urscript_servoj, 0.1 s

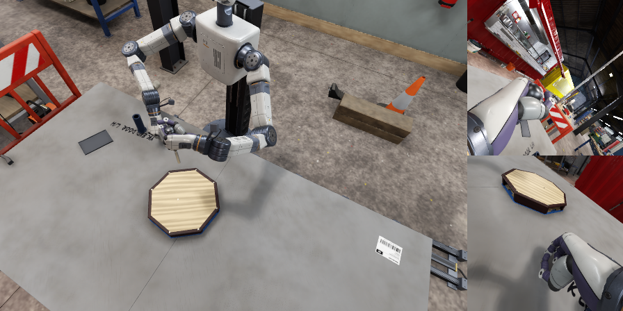R joints 67 31 -87 101 57 -47 40, 512 25 25, -15 17 -97, 76 65 0, 0, tips 18 39 106, 20 51 108, 7 45 63, -10 43 56, -22 42 51. L joints 44 43 -10 87 121 -55 33, 610 238 413, -10 -99 8, -99 9 -14, 0, tips 36 -63 103, 20 -36 70, 6 -34 70, -9 -31 65, -21 -29 64. Torso joints 626. Base. Camera 856 764 1048, -42 -34 -84, -68 73 5
servoj([1.1654, 0.5356, -1.5230, 1.7616, 0.9958, -0.8272, 0.6940]) # right
rq_move(255) # right
set_thumb([0.018, 0.039, 0.106]) # right
set_index([0.020, 0.051, 0.108]) # right
set_middle([0.007, 0.045, 0.063]) # right
set_ring([-0.010, 0.043, 0.056]) # right
set_little([-0.022, 0.042, 0.051]) # right
servoj([0.7616, 0.7466, -0.1662, 1.5199, 2.1151, -0.9588, 0.5821]) # left
rq_move(255) # left
set_thumb([0.036, -0.063, 0.103]) # left
set_index([0.020, -0.036, 0.070]) # left
set_middle([0.006, -0.034, 0.070]) # left
set_ring([-0.009, -0.031, 0.065]) # left
set_little([-0.021, -0.029, 0.064]) # left
set_torso([0.626])
set_base([0.000, 0.000, 0.0000])

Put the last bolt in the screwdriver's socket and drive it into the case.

servoj([1.1433, 0.5205, -1.5632, 1.7563, 0.8888, -0.8229, 0.7481]) # right
set_thumb([0.019, 0.044, 0.104]) # right
set_index([0.021, 0.046, 0.105]) # right
set_little([-0.021, 0.041, 0.051]) # right
servoj([0.7638, 0.7490, -0.1682, 1.5216, 2.1127, -0.9603, 0.5821]) # left
set_thumb([0.034, -0.066, 0.101]) # left
set_index([0.021, -0.044, 0.056]) # left
set_middle([0.005, -0.046, 0.059]) # left
set_ring([-0.011, -0.042, 0.054]) # left
set_little([-0.022, -0.040, 0.047]) # left
